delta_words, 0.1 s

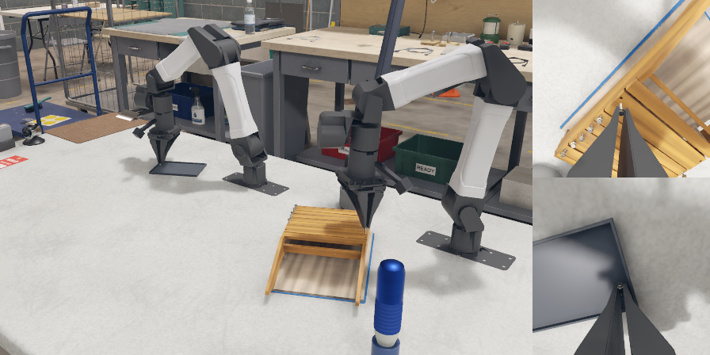R -331 599 1597, -1 100 1, -96 -1 27, 6. L 193 521 1015, -6 100 0, -95 -6 -31, 6. Camera 618, -1 38 92, 100 2 0

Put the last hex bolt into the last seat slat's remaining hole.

R right 2 up 2 ccw 3 close 3 L right 0 tipaway 0 close 4
